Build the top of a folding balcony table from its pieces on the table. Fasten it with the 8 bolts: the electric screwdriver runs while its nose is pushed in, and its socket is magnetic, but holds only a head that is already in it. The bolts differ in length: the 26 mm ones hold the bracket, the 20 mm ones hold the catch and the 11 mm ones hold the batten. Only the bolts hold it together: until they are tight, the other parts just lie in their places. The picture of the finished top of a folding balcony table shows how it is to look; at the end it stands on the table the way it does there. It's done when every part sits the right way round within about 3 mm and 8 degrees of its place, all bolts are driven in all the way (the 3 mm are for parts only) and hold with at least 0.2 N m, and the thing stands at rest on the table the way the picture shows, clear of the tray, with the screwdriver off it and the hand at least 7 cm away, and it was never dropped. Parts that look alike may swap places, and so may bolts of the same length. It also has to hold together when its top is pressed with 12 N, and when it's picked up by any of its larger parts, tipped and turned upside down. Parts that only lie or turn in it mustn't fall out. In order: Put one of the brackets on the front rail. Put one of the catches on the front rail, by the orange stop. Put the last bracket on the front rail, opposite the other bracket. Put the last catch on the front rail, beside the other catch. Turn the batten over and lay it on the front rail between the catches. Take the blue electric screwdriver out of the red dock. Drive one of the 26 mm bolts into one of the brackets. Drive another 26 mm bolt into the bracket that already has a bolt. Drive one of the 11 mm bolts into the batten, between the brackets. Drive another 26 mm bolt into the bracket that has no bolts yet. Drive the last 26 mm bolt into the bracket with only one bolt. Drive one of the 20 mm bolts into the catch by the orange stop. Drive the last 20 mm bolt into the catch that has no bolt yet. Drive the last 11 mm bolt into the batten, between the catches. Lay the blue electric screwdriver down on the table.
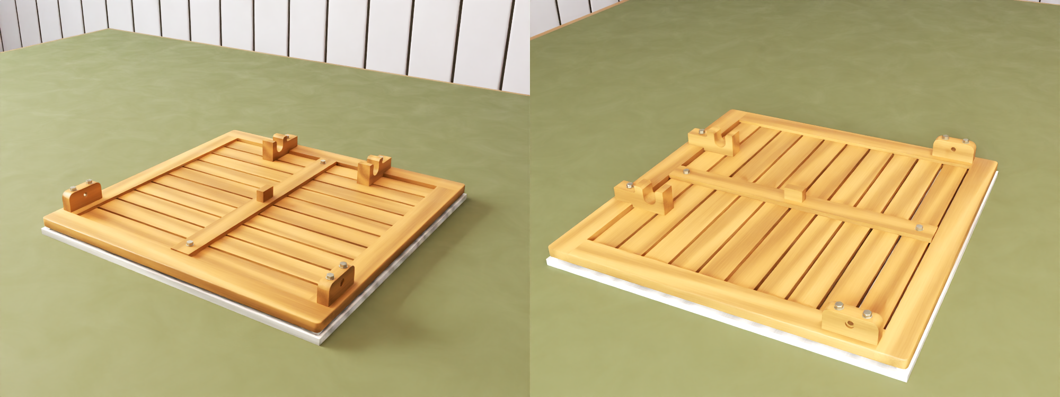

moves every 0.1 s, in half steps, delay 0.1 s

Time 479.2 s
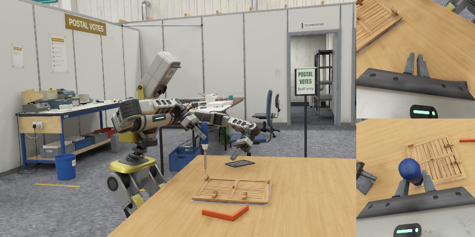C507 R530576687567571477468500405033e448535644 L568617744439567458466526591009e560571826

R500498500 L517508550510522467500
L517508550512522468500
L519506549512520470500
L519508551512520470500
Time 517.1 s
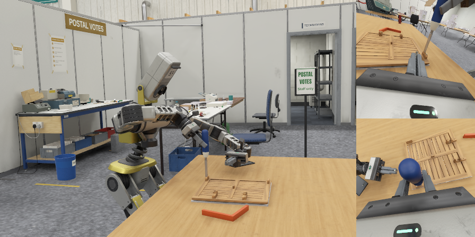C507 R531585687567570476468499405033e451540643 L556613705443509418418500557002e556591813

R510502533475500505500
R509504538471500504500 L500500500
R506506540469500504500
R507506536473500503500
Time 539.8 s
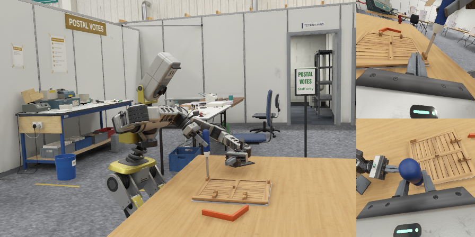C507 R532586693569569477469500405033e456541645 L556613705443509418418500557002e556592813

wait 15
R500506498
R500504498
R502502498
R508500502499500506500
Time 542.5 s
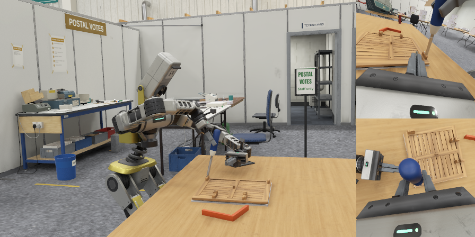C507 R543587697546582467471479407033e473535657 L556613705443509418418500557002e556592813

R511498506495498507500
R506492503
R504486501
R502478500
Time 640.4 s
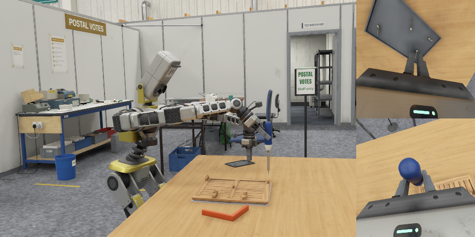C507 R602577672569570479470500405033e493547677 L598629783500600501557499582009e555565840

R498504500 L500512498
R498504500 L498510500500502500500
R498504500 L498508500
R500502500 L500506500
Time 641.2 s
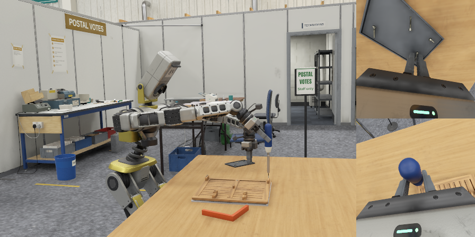C507 R602579672568570479470500405033e493548677 L598632782500600501559499581009e555566839

R498500500
L500500500500500500500
L500500500500500500497
R500498500
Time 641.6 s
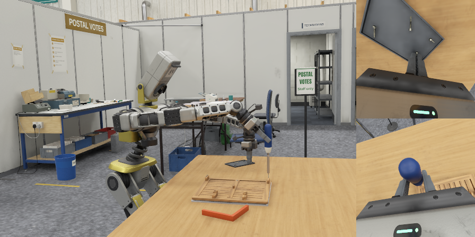C507 R602580672569570479470500405033e493548676 L598632782500600500559500581002e555566840

hold
L500500500500500500508
hold
hold
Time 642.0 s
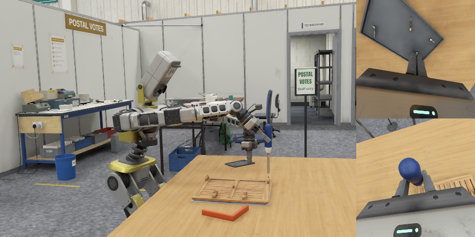C507 R602580672569570479470500405033e493548676 L598632782500600500559500581002e555566840

hold
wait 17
R500500500 L500498502
L500492500
R500504500 L502486498
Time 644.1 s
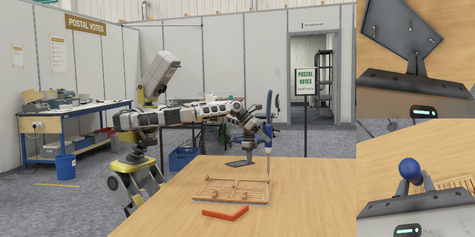C507 R602580672569570479470500405033e493548676 L598632782500600500559500581002e555566840

R500506500 L501482496
R500508500 L495478495499496504500
R498510500 L490476488500494510500
R498510500 L484480477499488516500e512492480
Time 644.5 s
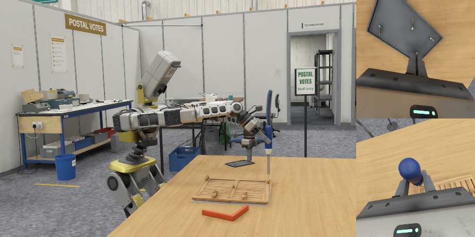C507 R602581672569570479470500405033e493549676 L598628782498600500557501582002e555565840

R498510500 L478484465496484522500
R500508500 L472486458495480526500
R500506500 L468486453494478529500
R498506502 L468488453494478529500
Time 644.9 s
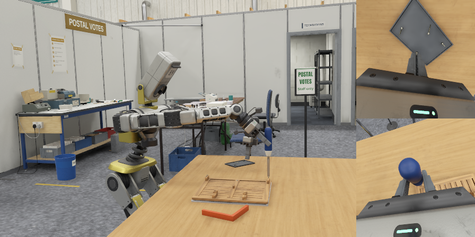C507 R602584672569569479470500405033e493550676 L592624773479598495543514589002e559565832

R498510502 L468488453494478529500
R500514502 L468488453494478529500
R500514502 L469490451494478531500
R500514502 L469492451496478532500
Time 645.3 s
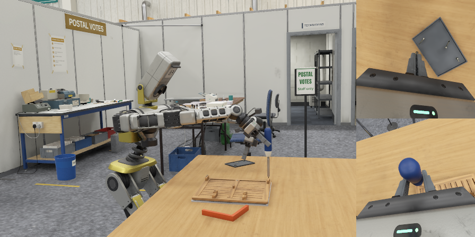C507 R602584672569569478470500405033e493551675 L586622764462592487527524593002e561567827

L471494450496476530500
L473494450494476529500
L473492450494478529500
R502512500 L473490450494478529500
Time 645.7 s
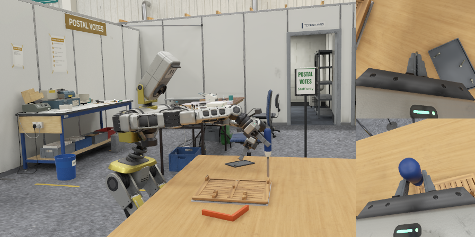C507 R601584672569569478470500405033e493551675 L579620752444579475502531595002e562571820

L473490448494478529500
R500514498 L475490448494476531500
L477492449494476531500
L477492449494478529500
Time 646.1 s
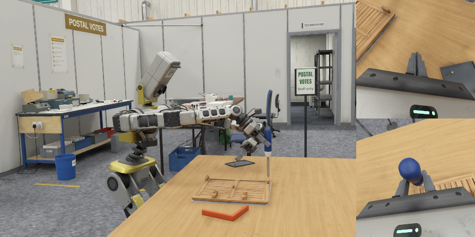C507 R601585672569569478470500405033e492551675 L574618743434566463481533593002e562574817

L475492448494478529500
L475492452494478529500e495516495
L475492452494476529500
L477494451494476531500
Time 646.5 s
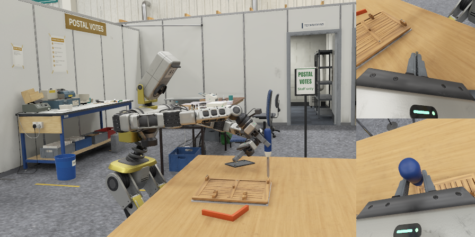C507 R601584672569569478470500405033e492551675 L568616732429549450460530586002e561578814

L477496451494478531500
L479494451494478529500
R500514500 L479492451494478529500
L477494451494478531500
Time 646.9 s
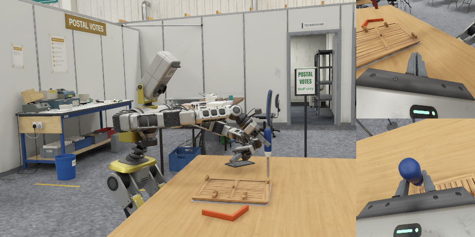C507 R601585672569569478470500405033e492551675 L563614720430529435438521576002e559585813

R502516502 L477498449494476531500
L481498449496476530500
L484498454497478528500
L487498461495482526500
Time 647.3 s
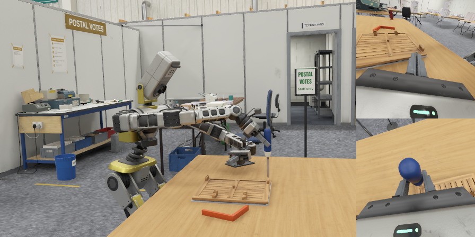C507 R601585672569569478470500405033e492551675 L558614710438512423423507563002e556592812

L490500469496486520500
L494500480498490512500
L496500489499494506500
hold
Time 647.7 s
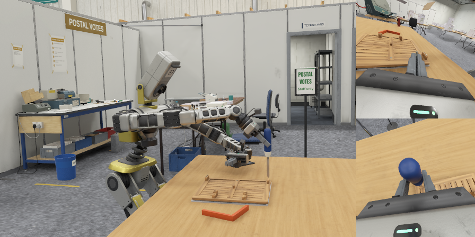C507 R601585672569569478470500405033e492551675 L556613706443504418418501557002e554595812

hold
L502502500
R502514500
R502512500
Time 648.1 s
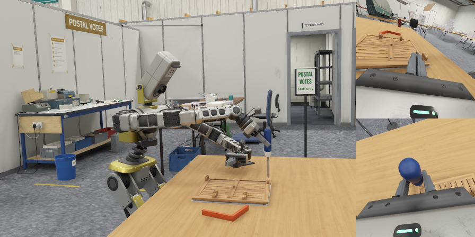C507 R601585672569569478470500405033e492551675 L556613705443504418418500557002e554595812

R502508500
R502506500
R502504500
hold
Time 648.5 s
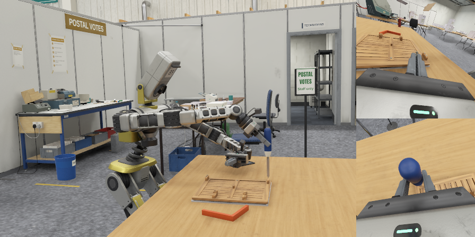C507 R601584672569569478470500405033e492550675 L556613705443504418418500557002e554595812

R502506500
hold
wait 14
R502506500
R502504498
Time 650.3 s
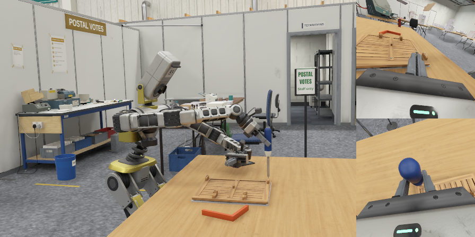C507 R602584672569569478470500405033e493550675 L556613705443504418418500557002e554595812

R500502500
R500500500
R498500500
R498498500500500500500
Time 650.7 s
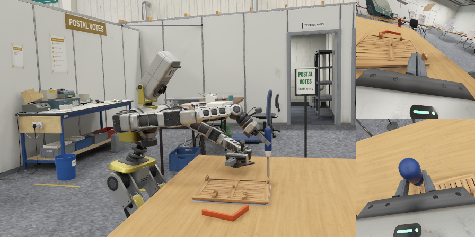C507 R602584672569569478470500405033e492550675 L556613705443504418418500557002e554595812

R498496500
hold
hold
hold
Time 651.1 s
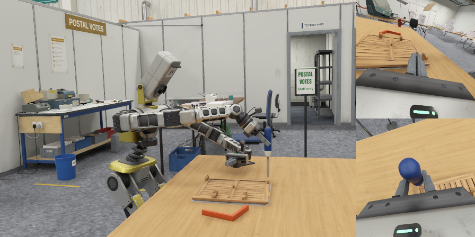C507 R601583672569570478470500405033e492550675 L556613705443504418418500557002e554595812

R500496500
hold
hold
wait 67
R502498502
